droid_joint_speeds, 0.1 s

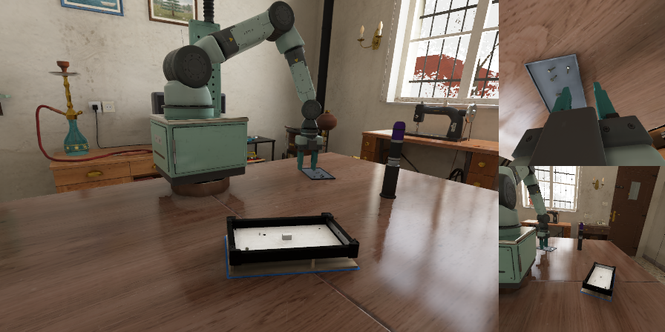R joints -91 57 -15 108 39 21 71, 84 414 35, 0 0 -100, -43 -90 0, 44. Camera 793 -322 307, -81 53 -27, 54 84 2

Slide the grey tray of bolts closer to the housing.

[0.04, 0.09, 0.05, -0.04, 0.02, -0.07, -0.02, 0.61]
